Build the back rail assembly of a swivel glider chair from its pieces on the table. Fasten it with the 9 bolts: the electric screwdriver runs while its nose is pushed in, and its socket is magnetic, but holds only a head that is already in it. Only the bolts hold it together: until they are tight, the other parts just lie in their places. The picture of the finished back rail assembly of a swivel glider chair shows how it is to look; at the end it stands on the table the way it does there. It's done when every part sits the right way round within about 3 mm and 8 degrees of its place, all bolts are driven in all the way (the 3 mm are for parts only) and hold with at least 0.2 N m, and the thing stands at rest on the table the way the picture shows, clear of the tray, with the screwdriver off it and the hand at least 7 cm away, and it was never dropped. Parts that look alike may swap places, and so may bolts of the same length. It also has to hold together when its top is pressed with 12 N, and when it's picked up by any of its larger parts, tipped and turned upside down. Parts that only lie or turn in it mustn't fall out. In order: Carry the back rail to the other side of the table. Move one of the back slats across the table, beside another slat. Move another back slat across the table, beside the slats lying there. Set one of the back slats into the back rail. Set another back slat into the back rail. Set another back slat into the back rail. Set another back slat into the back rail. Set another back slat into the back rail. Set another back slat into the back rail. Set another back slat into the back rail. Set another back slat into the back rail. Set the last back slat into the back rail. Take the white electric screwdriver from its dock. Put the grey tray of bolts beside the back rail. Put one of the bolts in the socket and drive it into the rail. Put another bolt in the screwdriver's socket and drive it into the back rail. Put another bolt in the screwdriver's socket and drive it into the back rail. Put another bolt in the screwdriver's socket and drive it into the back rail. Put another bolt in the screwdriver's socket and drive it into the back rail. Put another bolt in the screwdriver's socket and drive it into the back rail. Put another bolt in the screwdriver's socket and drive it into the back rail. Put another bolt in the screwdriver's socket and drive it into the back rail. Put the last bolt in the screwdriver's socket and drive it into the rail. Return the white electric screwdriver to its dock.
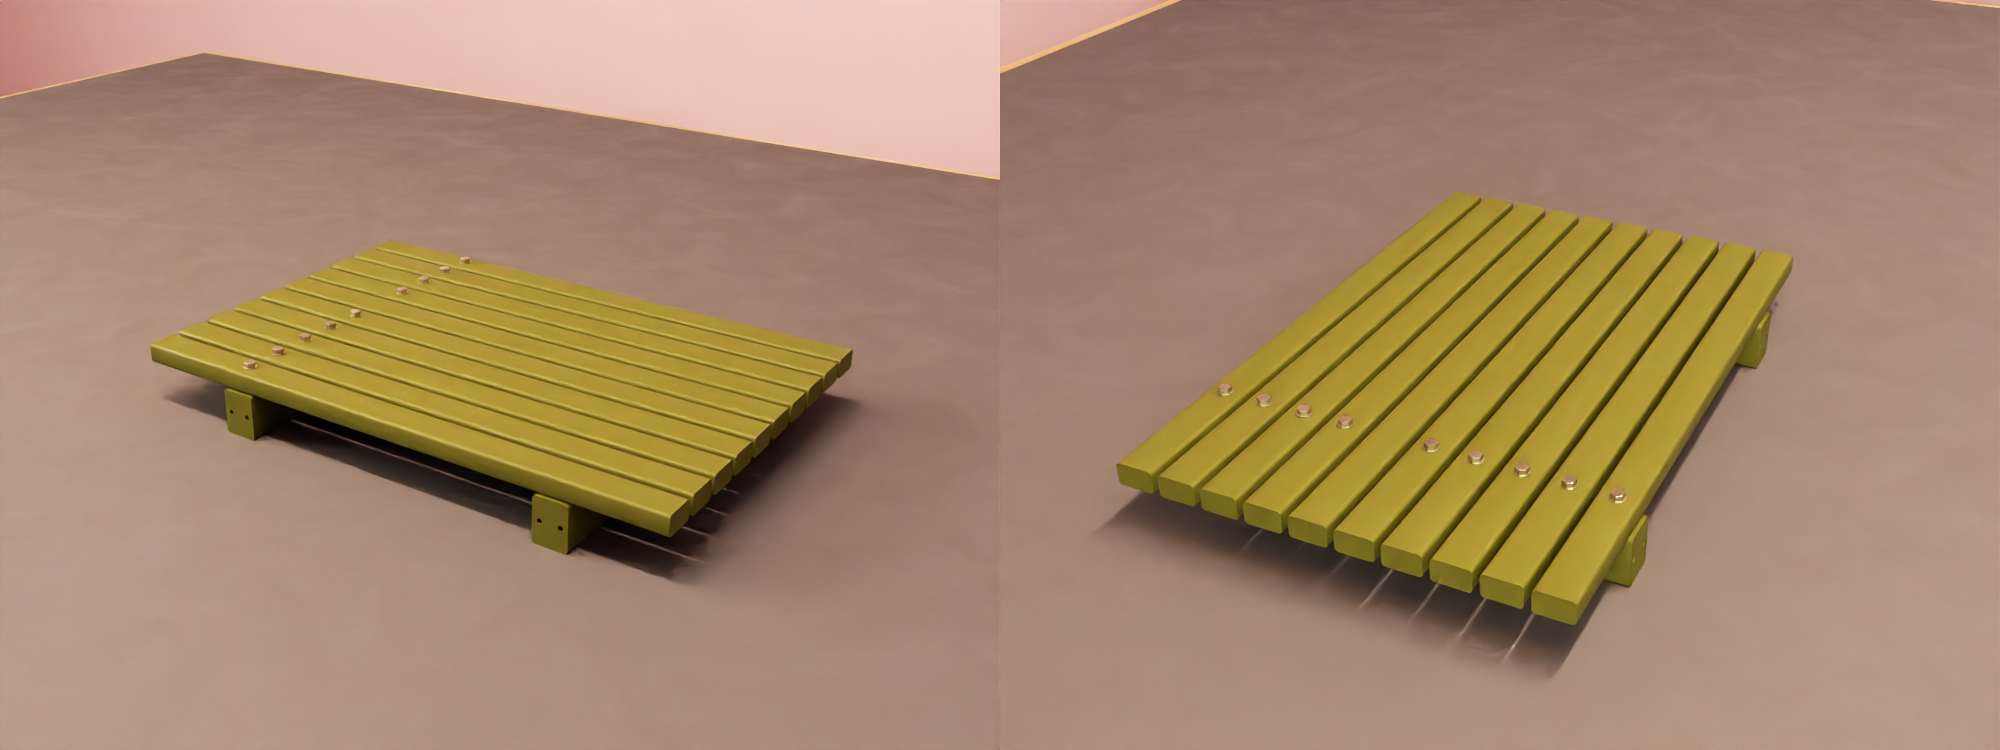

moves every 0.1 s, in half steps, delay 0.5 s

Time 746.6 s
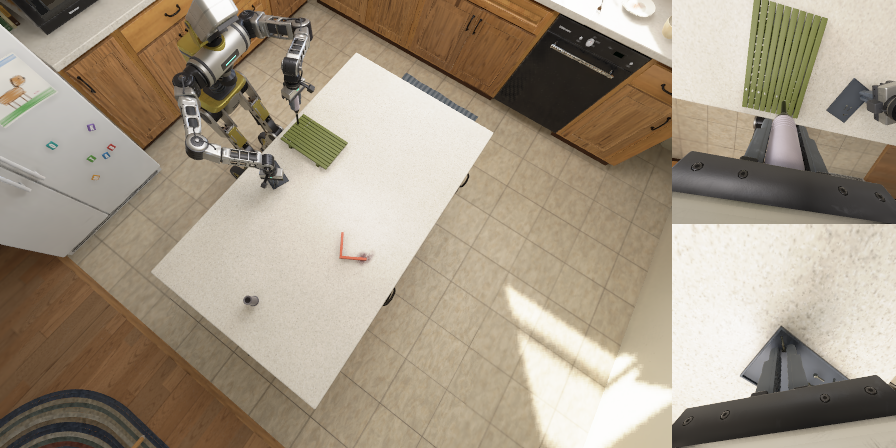C573 R429844411499600500400499508010e363760411 L460775476499600500441500419034e468738546

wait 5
R500498503
R498490510
R497482520
R500490528500500497500
R502502531
R503512520
R503514509501500501515
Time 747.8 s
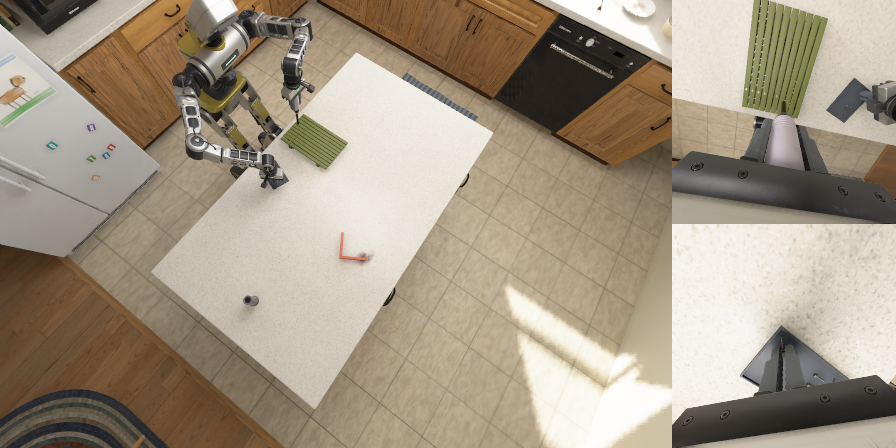C573 R428844412499600500400499508006e362760411 L460775476499600500441500419034e468738546

R501508501500500500505
hold
hold
hold
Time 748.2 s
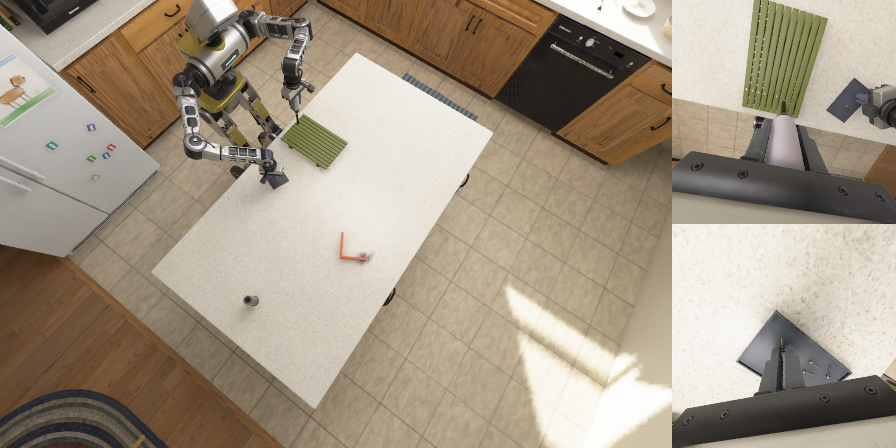C573 R429842417500600500400500508006e362760411 L460775476499600500441500419034e468738546

hold
hold
hold
hold
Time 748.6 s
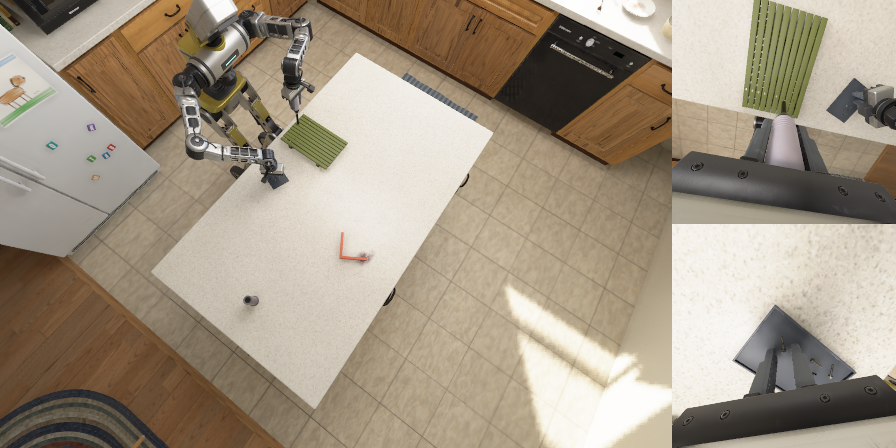C573 R429844418500600500400500508021e362760411 L460775476499600500441500419034e468738546

hold
R499498499
R500488492500500500503
R499478484
R498480477500500500496
R498488477
R500496486
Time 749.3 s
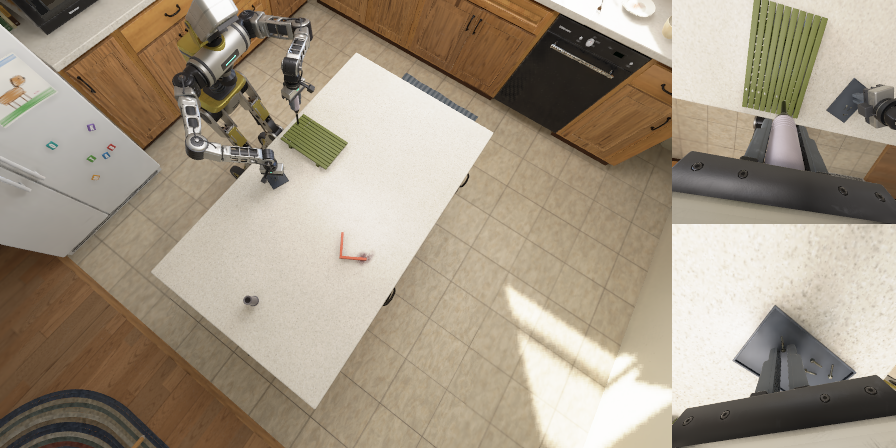C573 R429844418500600500400500508011e362760411 L460775476499600500441500419034e468738546

hold
hold
hold
hold
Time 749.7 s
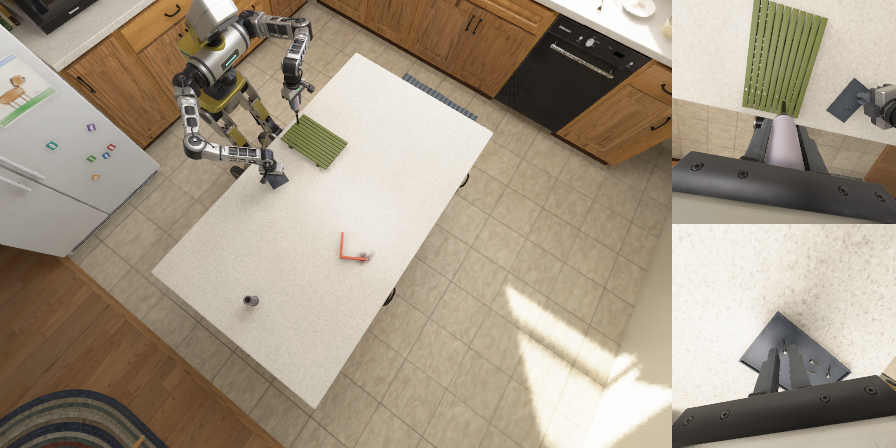C573 R428840414500600500400500508010e361759411 L460775476499600500441500419034e468738546

hold
hold
hold
hold
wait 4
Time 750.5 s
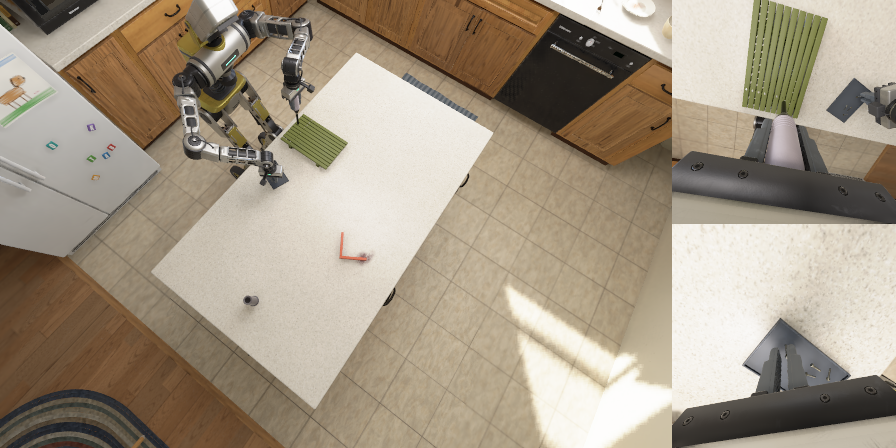C573 R429840413500600500400500508010e361759411 L460775476499600500441500419034e468738546

R497508500500506500500
R496516501500512500500
R496520501500510500500
R499518501500506500500
R500510500e507498502
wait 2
R500502500500500500490
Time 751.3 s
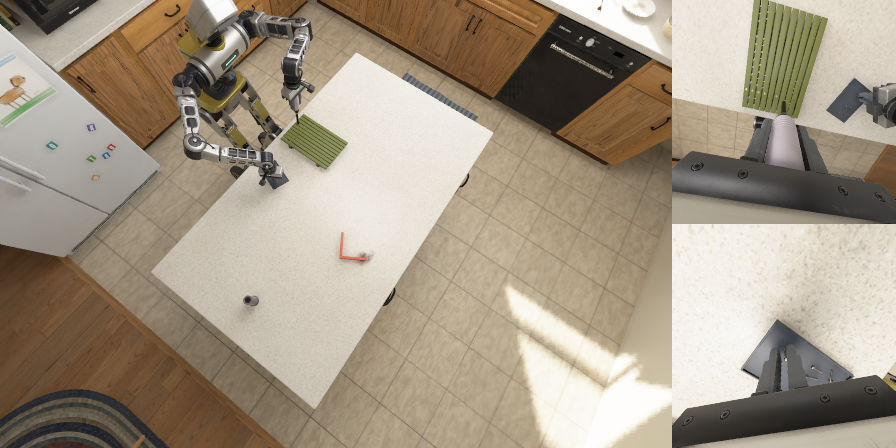C573 R428842413500600500401500513010e361760411 L460775476499600500441500419034e468738546

R500500500
hold
hold
hold
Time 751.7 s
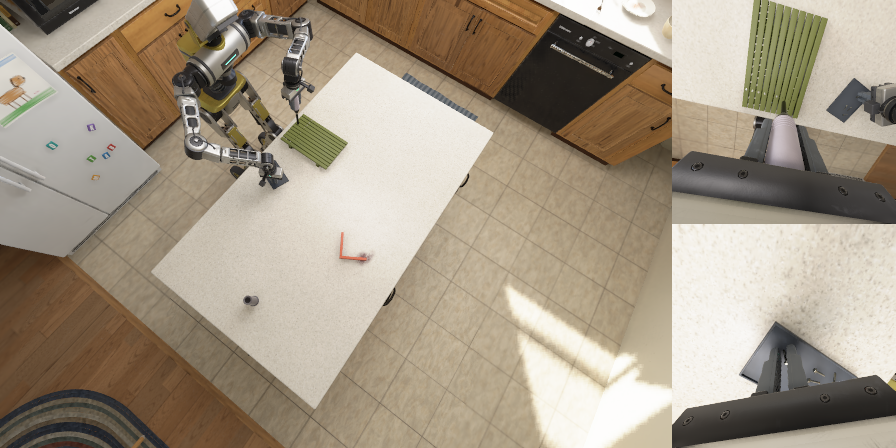C573 R428844413500600500401500515010e362760411 L460775476499600500441500419034e468737546

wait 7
R501498501
R503478506
R507454513501500499500
R516444534517510486500
R525448563536520471500
R534456581546526461500
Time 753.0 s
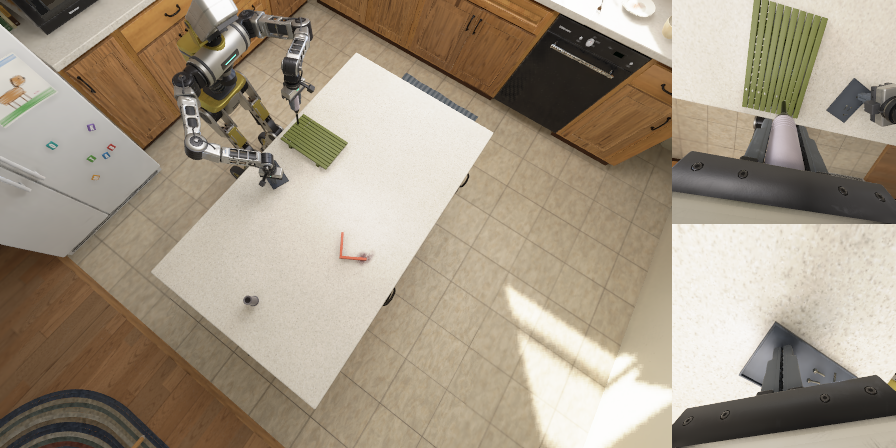C573 R428844413500600500401500515002e362760411 L460775476499600500441500419034e468737546

R540462593552528458500e452516494
R544466597556528460500
R545468598560526461500
R547470600564524463500
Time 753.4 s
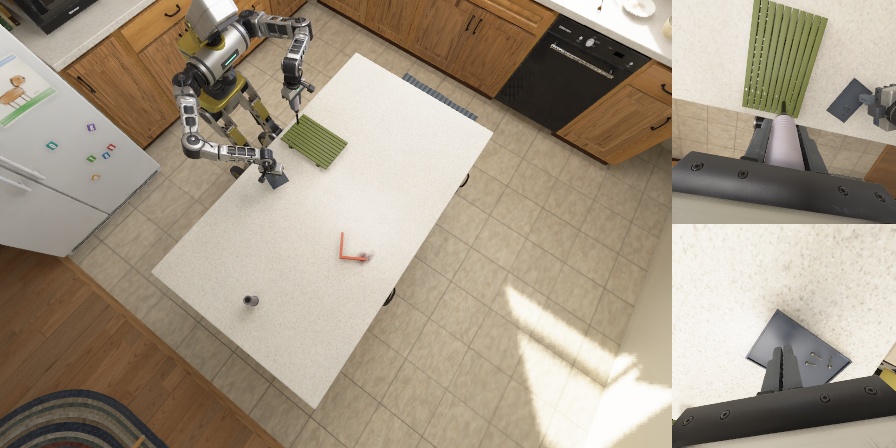C573 R431835419508599508402506520002e356758410 L460775476499600500441500419034e468737546

R547472600568520464500
R545476595570518466500
R543480590568516467500 L500500500
R537488581563512470500e499622551 L500508500e506498503
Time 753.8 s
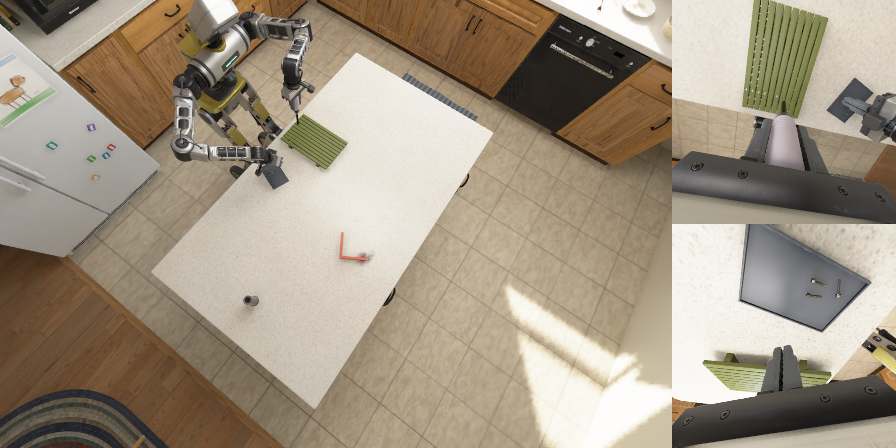C573 R438827436536586536411520542002e349761409 L460775477499600500441500419034e468739546

R536496571554508475500e502630571 L501516501500502500500
R530506557534506486500 L503520500
R528510546e518556538 L501520499
R524506533501502499500 L501510499
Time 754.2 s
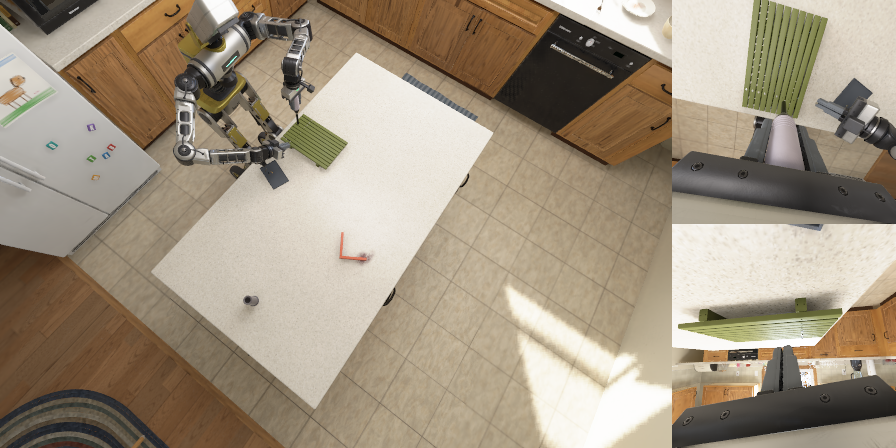C573 R448821458562548563424514564002e346775411 L460775476499600500441500419034e468738546

R517508523 L500502500
R508506511
hold
hold
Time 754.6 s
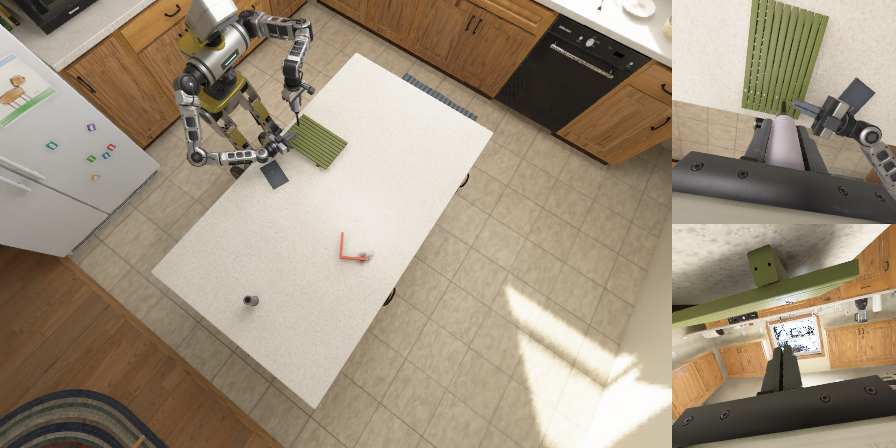C573 R455820473571510570430500571002e347799423 L461778477499600500441500420034e469739546

hold
hold
hold
hold
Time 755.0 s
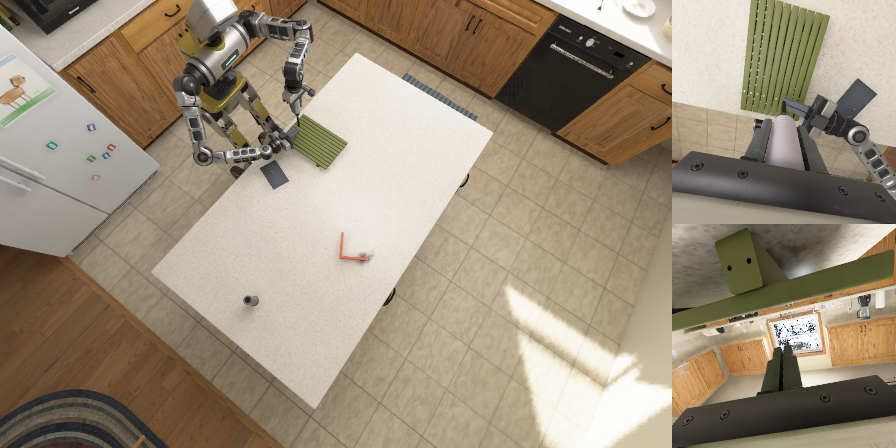C573 R459821479572509569431500572002e350803426 L461780476499600500441500420034e469740546

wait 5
L499500501
L496508504
L494516508
L496518507
L497516506
L500512503
L501506501
L501504501
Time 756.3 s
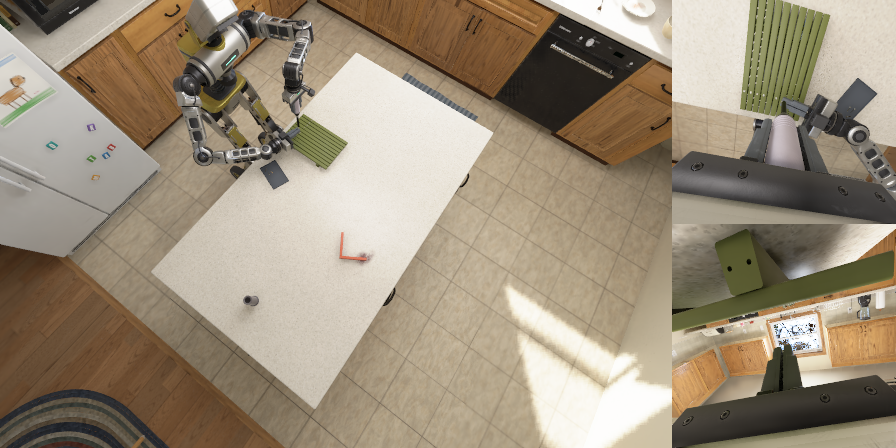C573 R459821479572510569431500572002e350803426 L460780477499600500441500420034e469741546

L501506501
hold
hold
hold
